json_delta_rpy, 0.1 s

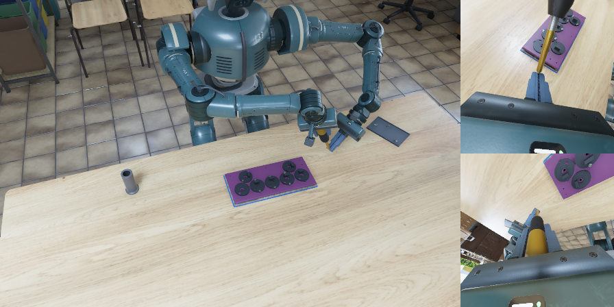R 437 175 224, -17 47 -87, -45 -82 -36, 30. L 407 261 82, 26 -71 -66, -94 -34 0, 2. Base. Camera 1074 -352 1031, -61 20 -77, 31 95 1

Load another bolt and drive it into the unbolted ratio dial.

{"right": {"position": {"x": -0.4, "y": 0.2, "z": 0.1}, "rotation": {"roll": 0.3, "pitch": -0.6, "yaw": 1.3}, "grip": 0.00}, "left": {"position": {"x": 0.1, "y": 0.1, "z": 0.7}, "grip": 0.00}}
